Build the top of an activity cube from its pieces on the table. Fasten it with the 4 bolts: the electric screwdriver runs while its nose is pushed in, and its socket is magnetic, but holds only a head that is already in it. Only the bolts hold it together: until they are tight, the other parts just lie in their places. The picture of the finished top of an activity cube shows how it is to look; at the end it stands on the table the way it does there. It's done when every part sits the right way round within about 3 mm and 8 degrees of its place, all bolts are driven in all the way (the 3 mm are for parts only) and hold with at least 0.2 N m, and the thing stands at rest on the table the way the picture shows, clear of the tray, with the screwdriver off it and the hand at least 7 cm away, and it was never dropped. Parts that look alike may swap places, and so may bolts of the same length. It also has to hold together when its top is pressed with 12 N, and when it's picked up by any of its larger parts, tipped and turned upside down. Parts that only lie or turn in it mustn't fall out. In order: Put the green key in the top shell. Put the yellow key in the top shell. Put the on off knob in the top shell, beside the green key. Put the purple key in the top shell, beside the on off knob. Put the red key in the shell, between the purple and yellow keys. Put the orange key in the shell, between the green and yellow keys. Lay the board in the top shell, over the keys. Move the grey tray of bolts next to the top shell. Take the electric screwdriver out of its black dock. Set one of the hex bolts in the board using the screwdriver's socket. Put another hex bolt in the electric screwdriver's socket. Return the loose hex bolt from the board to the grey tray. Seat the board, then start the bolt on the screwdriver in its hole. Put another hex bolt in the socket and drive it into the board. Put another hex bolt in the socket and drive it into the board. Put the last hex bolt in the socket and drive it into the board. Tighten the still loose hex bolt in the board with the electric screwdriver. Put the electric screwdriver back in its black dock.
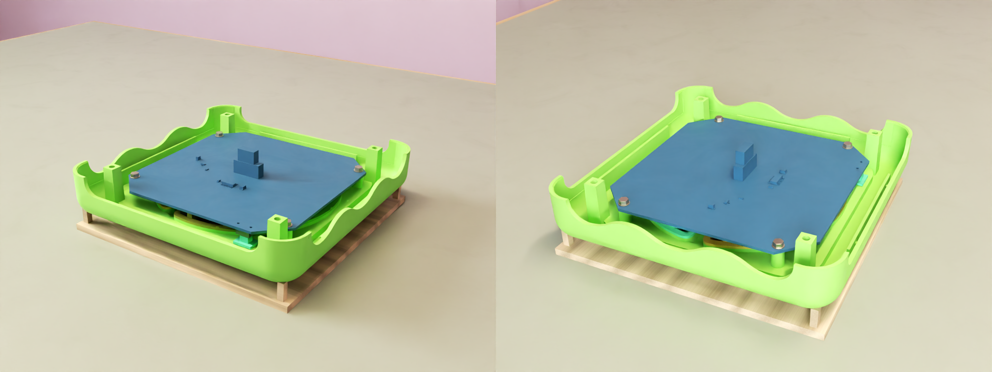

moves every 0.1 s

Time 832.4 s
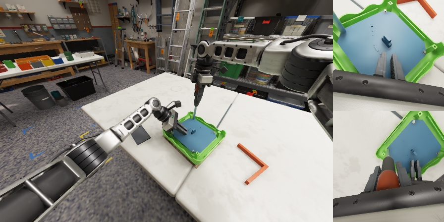C538 R542576369500600500511500401035e577519306 L529610342573567488484500401011e450574288 E494538

R501505500
hold
R500505500
R500505500
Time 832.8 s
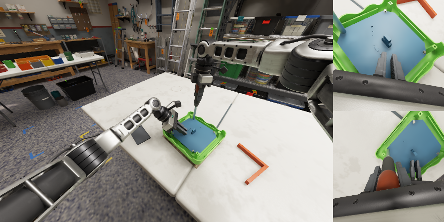C538 R543576369500600500512500401035e577519306 L529610342573567488484500401011e450574288 E494538

hold
hold
R500505500
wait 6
R500503500
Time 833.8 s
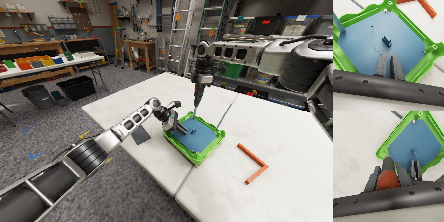C538 R543576369500600500511500401035e577519306 L529610342573567488484500401011e450574288 E494538

R500500500
R500500500
hold
hold
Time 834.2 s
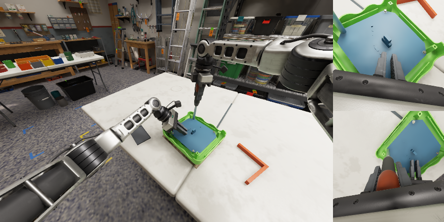C538 R543575369500600500511500401035e577519306 L529610342573567488484500401011e450574288 E494538

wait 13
R500499499
R500495499
R500490500
R500486500
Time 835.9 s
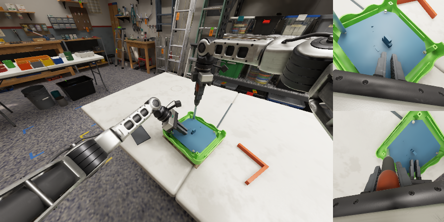C538 R543574369500600500511500401035e577518306 L529610342573567488484500401011e450574287 E494538

R500490499
hold
hold
hold
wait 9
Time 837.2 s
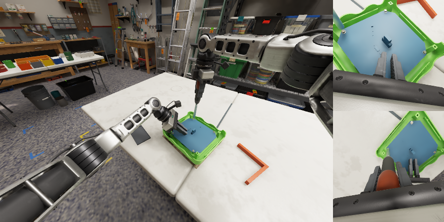C538 R543572369500600500511500401035e577517306 L529610342573567488484500401011e450574288 E494538

hold
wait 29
R500494499
R502485498
R509482490
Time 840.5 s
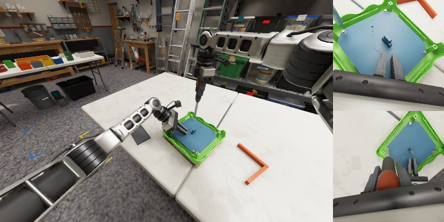C538 R543568368500600500511500401035e577516305 L529610342573567488484500401011e450574287 E494538

R520489478
R530496469e545491479
R533498466
R531499465
